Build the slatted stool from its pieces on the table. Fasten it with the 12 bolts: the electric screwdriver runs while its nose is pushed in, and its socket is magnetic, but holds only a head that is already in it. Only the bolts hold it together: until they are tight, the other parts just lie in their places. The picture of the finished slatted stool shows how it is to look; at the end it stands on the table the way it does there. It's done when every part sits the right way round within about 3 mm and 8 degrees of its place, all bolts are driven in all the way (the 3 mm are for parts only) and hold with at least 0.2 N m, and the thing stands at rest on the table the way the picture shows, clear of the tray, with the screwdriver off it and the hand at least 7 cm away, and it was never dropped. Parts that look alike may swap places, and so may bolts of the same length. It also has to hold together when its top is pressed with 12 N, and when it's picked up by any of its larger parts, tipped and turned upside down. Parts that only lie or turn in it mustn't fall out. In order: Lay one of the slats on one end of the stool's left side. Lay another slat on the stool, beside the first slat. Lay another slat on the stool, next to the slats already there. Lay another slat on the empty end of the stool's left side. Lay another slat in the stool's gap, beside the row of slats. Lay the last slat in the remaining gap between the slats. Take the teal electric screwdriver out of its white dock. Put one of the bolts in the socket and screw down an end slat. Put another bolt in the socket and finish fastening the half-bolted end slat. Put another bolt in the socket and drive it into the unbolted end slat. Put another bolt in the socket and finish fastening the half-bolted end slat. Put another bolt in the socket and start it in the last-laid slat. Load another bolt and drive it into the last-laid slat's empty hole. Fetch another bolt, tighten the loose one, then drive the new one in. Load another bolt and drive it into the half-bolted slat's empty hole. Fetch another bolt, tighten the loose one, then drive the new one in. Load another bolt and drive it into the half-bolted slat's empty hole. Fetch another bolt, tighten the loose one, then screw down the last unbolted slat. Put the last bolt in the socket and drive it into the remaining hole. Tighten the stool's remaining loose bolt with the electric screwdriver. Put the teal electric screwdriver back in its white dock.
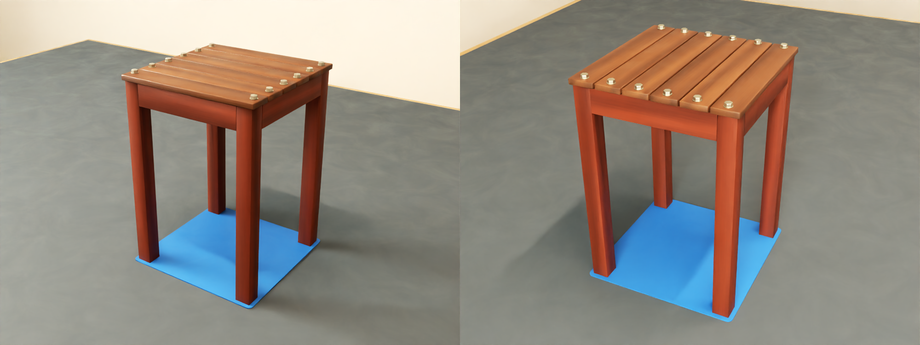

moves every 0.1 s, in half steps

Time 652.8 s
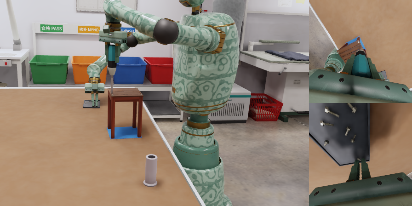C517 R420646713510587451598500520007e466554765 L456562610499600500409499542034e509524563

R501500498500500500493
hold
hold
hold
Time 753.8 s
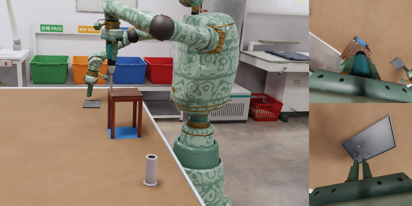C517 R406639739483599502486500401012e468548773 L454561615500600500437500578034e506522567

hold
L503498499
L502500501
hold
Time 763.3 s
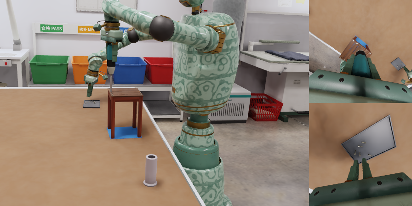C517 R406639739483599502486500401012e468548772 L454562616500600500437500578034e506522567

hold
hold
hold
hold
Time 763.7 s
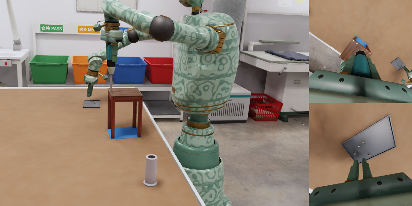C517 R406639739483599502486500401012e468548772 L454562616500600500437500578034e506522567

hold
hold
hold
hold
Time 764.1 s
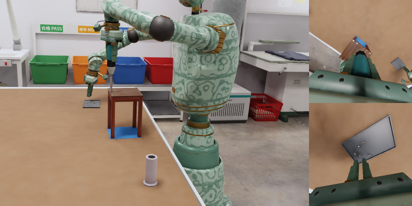C517 R406639739483599502486500401012e468548772 L454562616500600500437500578034e506522567

hold
hold
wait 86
R500500500
R500506500500502500500
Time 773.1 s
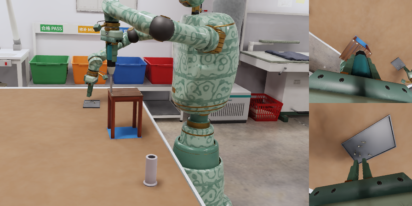C517 R406639739483598502486500401012e468548772 L454562616500600500437500578034e506522567

R500516500500504500500
R500526500499508502500
R497530501499508502500
R497526501500506500500
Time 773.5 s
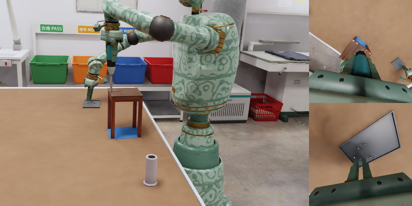C517 R406645739483598503481500402012e467551771 L454562616500600500437500578034e506522567

R497518501
R498512499
R499508502
R500502500
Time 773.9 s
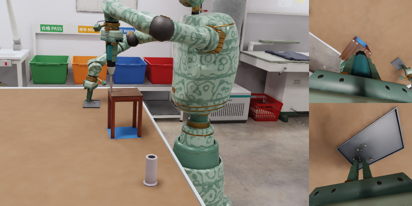C517 R406647739483598503481500402012e467554769 L454562616500600500437500578034e506522567

hold
R500498500500502500497
hold
R501500498500500500497
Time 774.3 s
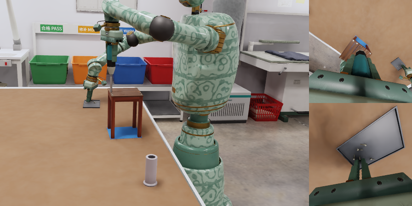C517 R405647739483598503480500402006e467554769 L454562616500600500437500578034e506522567

hold
hold
hold
hold
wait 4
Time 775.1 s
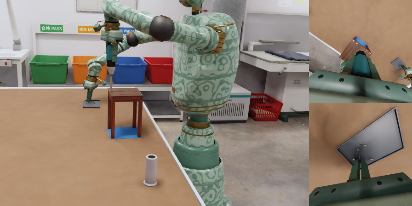C517 R406647739483598503480500402006e467554769 L454562616500600500437500578034e506522567

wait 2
R500498500
R501494498
R503490488
R507488475
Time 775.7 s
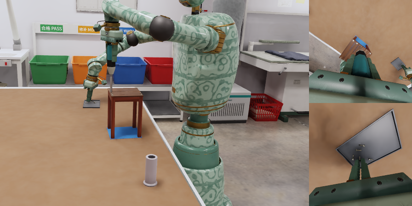C517 R406646737483598503480500402006e467553769 L454562616500600500437500578034e506522567

R511490457
R514496445
R514502449
R511506466
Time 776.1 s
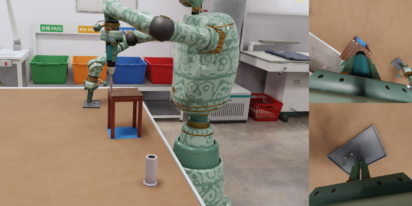C517 R408645727483598503480500402006e465552765 L454562616500600500437500578034e506522567

R506508481
R503508493
hold
R500500500500500500505
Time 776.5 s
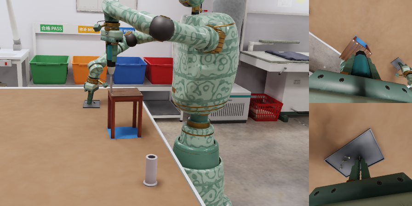C517 R409647726483598503480500402006e465553764 L454562616500600500437500578034e506522567

R500500500
hold
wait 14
R502498501
R502492501 L500502500
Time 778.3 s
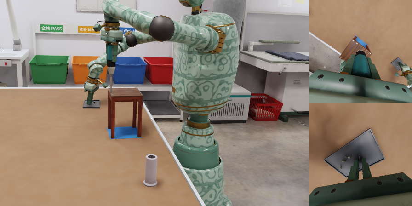C517 R409647726483598503480500402011e465553764 L454562616500600500437500578034e506522567

R502486501498506499503 L500500500
R503482499496524498500
R505482498495544498495 L501498498
R505486498491566496500
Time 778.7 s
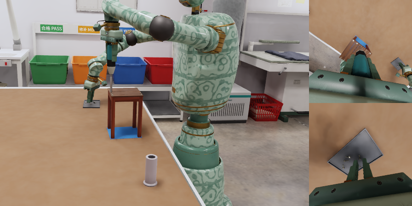C517 R410644726484599504464498407012e465552765 L454562616500600500437500578034e506522567

R504492500487584494500
R504494500485596493500
R504496500488600492500 L502500501
R504496500491600491500
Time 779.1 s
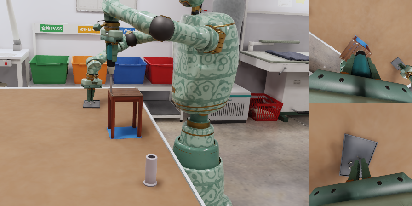C517 R410642726491600502414494449008e465553764 L454562616500600500437500578034e506522567

R504496500491598491500
R504494500493598490500
R504494500496600489500
R503494497498600490500
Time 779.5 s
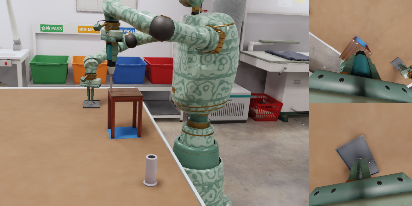C517 R411641726500600501402499519008e465555763 L454562616500600500437500578034e506522567

R505496498500600491500
R506496501502600490500
R504496500505598489500
R504494500508598488500
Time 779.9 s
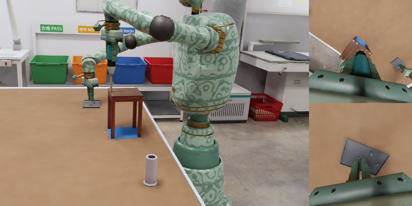C517 R412641726507600499439505579008e465557760 L454562616500600500437500578034e506522567

R504494500508598488500
R504494500509594489500
R504494500509586489500
R503496499506566492500
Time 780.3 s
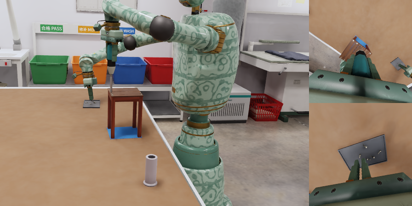C517 R413640726515599498503502600008e464558758 L454562616500600500437500578034e506522567

R502498501504542495500
R503498499503520497500
hold
hold
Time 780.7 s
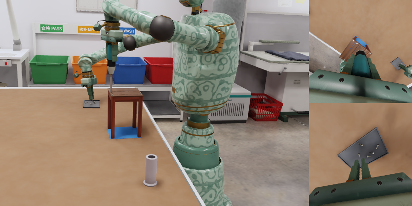C517 R413639725517599497523499597008e464558757 L454562616500600500437500578034e506522567

hold
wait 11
R500502500500502500500
R501506498500504500500
R503514497498508499500
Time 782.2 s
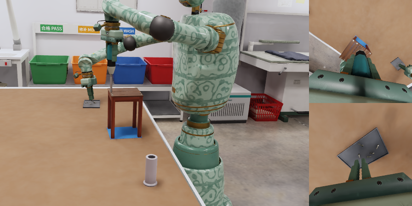C517 R413640725517599497524499597008e464558756 L454562616500600500437500578034e506522567

R503520497497514501500
R503522497499514502500
R503522497500512500500
R504518495500508500500
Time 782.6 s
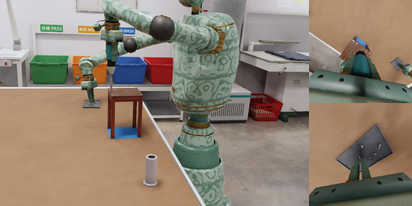C517 R414645725517598494533500595008e465561756 L454562616500600500437500578034e506522567

R502514496
R501510498
R502506501
R502502501
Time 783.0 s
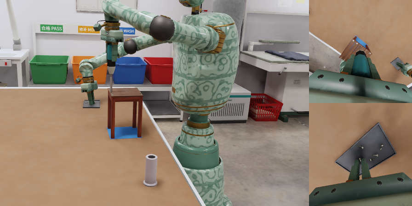C517 R414647724516599494534500594008e465563755 L454562616500600500437500578034e506522567

hold
R500500500500500500492
hold
hold
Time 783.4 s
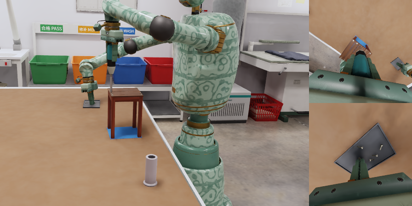C517 R414647724516599494534500594002e465563754 L454562616500600500437500578034e506522567

hold
hold
hold
hold
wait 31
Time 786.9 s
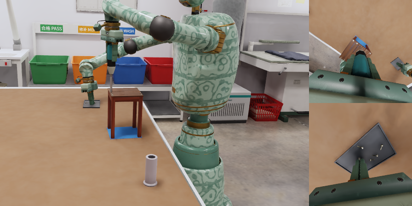C517 R414647724516599494534500594002e465563754 L454562616500600500437500578034e506522567

hold
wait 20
R501494498
R500486500
R498468499499498502500
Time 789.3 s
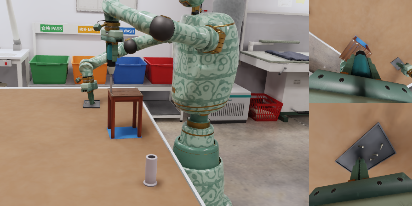C517 R414646724516599494534500594002e465562755 L454562616500600500437500578034e506522567

R500450496497496501500
R505434480492488503500
R516430459483478503500
R527432440475464506500
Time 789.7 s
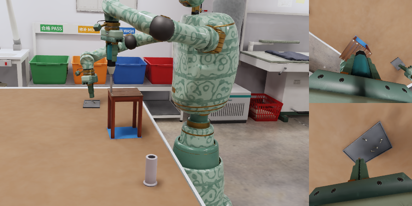C517 R415634720514598490526506596002e465556762 L454562616500600500437500578034e506522567

R536438424467454509500
R543440414463448514500
R545440410462446516500
R546440409463448518500
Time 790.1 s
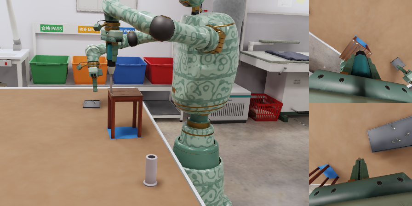C517 R423621703512595471489530595002e467553769 L454562616500600500437500578034e506522567

R545438404462448522500
R545438404463450525500
R540438406464450527500
R540438406464452532500
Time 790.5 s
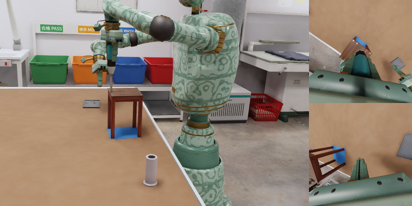C517 R432608683510587452450546573002e467554769 L454562616500600500437500578034e506522567

R541440409465454535500
R545442410464456536500
R545444410463458538500
R545452410466460542500
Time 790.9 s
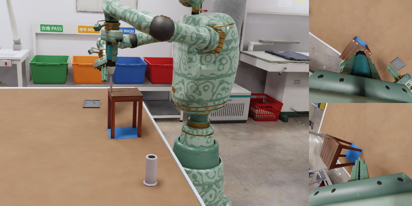C517 R441596664507575434419543540002e467556767 L454562616500600500437500578034e506522567

R546462409467462544500
R547476405466464546500
R545490404468468547500
R542506411471474544500
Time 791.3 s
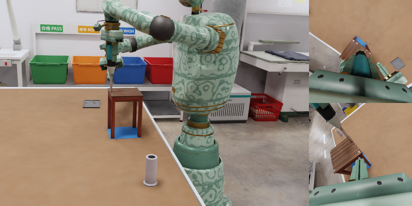C517 R450591645504560420402518509002e466562759 L454562616500600500437500578034e506522567

R537518422477478536500
R528526447485486524500
R515528472492494512500
R507524490496498505500
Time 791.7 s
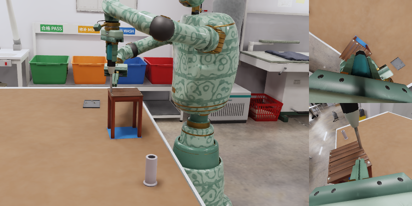C517 R456595633503550414400500497002e467569752 L454562616500600500437500578034e506522567

R503514499
R502506501
hold
hold
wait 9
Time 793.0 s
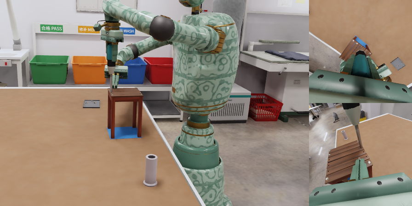C517 R456596633503549413400499496002e468570752 L454562616500600500437500578034e506522567

L500494500
L500488500
L500472500
L501458503
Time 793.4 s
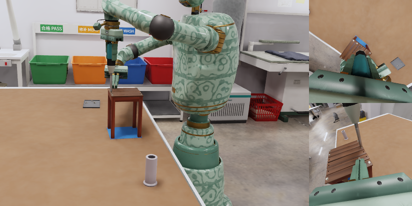C517 R456596633503549413400499496002e468570752 L454560616500600500437500578034e506521567

R501502503 L501452507499504502500
R501498503 L499454517500512500500
R498488505 L498460539500530500500
R497482512498496499500 L495472564500548500500
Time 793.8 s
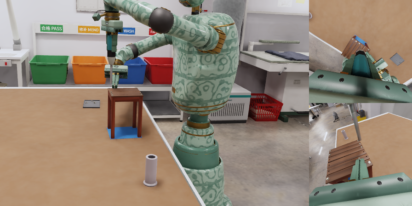C517 R456596633503550413400499496002e468570752 L453551619500600500446500584034e505514571

R491486529492490499500 L494484587499566502500e462488555
R484496545487486499500 L490494601500576500500
R476508557482482496500 L489498602500578500500
R476516559480482495500 L491496593502572501500
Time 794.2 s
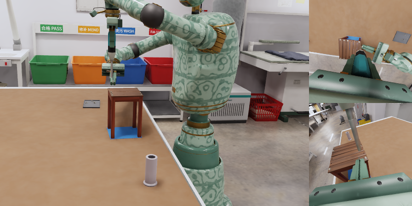C517 R453595641512543410401500487002e471571759 L451550639500600499494501600034e496512585

R480514548483484499500 L495496570502554501500
R490508533488490501500 L496496542502534501500
R496502514 L499498517502516501500
R499500502498498499500
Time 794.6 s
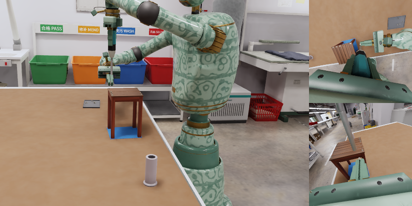C517 R450597649519534408402499480002e475576763 L450550650500600500522500597034e493510592

R503500499
hold
L502496501
hold
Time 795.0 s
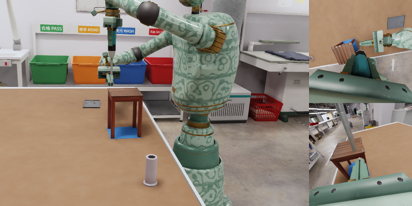C517 R450597649520534408402500479002e475576762 L450550650500600500522500597034e493510592

hold
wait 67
L502506501
L501518498
L499526497
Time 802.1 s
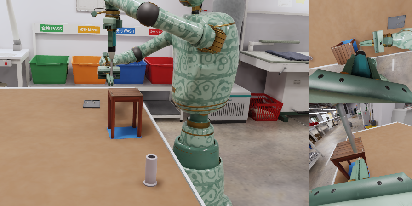C517 R450597649520534408402500479002e475576762 L450552650500600500523500597034e493512592

L499528497
L501522498
R500496500 L503512499
hold
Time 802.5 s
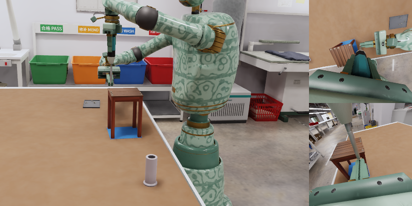C517 R450597649520534408402500479002e475576762 L450557649500600500522500597034e492515591

R502498501
hold
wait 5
L500498500
L498500499
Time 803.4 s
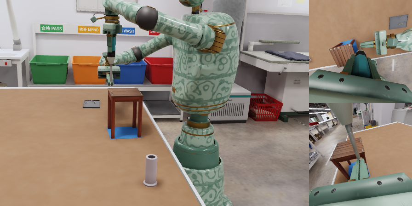C517 R450597649520534408402500479002e475576762 L450557649500600500522500597034e492515591

L498502499
hold
L503500499
hold
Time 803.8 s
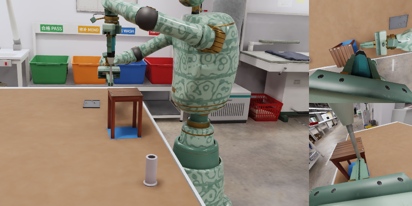C517 R450597649520535408402500479002e475576762 L449557649500600501522499597034e492515591

L505500498
L504500500
L503500503
hold
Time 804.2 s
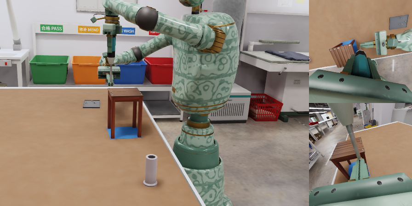C517 R450597649520535408402500479002e474576762 L450557649499600500522500597034e492515591

L501500503
L500500500
L498500499
hold
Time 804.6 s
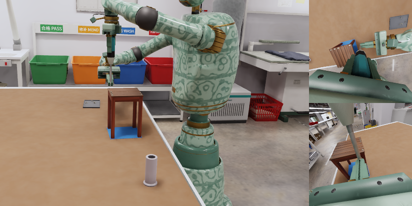C517 R450597649520535408402500479002e474576762 L449557649500600500522500597034e492515591

L501498498500494500500
L503500499499474502500
L503500499499450502500
L502500501500440500500
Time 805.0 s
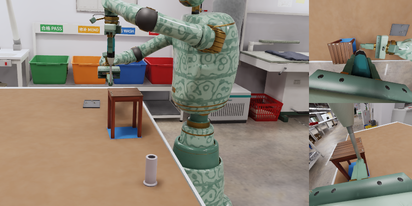C517 R450597649520534408402500479000e474576762 L449558649500600500498500600034e492516591

L502498501500444500500
L502498501499466502500
hold
hold
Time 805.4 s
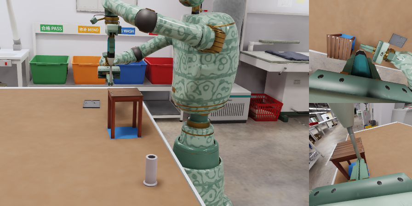C517 R450597649520534408402500479001e474576762 L449558649500600500478500597034e492517591

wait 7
L502496501
hold
hold
hold
hold
hold
R502498501500500500514
R502500501500500500507
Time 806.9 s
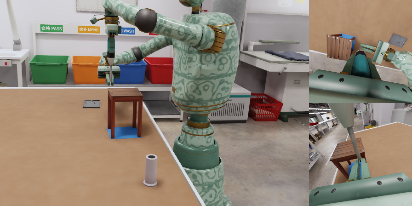C517 R450597649520534408402500479011e475576763 L449558649499600500478500598034e492517591

hold
hold
hold
R500498504 L503494499
R497500512503502499500 L503490499
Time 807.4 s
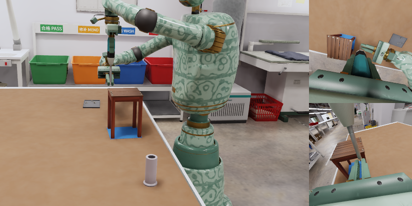C517 R450597649520534408402500479007e475576763 L449558649499600500478500598034e492517591

R491506531509506491500 L514486493
R483514552518510480500 L526484486
R474526572529518465500 L544484471
R465536583539526452500 L560488459
